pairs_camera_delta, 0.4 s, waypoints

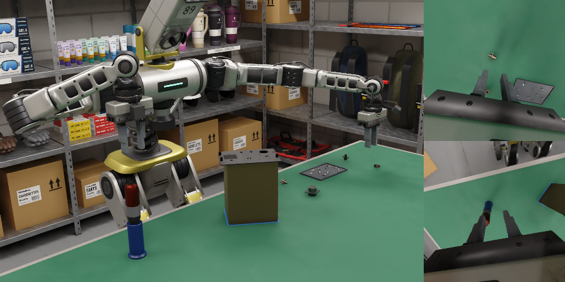R -201 13 1290, 3 95 30, 75 -22 62, 38. L 572 7 1819, 5 96 29, -78 22 -59, 28. Base. Camera 1420, -4 -95 -30

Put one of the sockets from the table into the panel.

R: position x=+0 y=+0 z=+0 | L: position x=+2 y=+12 z=+1 rotation rx=-0.7 ry=+30.7 rz=+6.4 grip=-12 | base forward=+0 left=+0 turn_left=+0.0
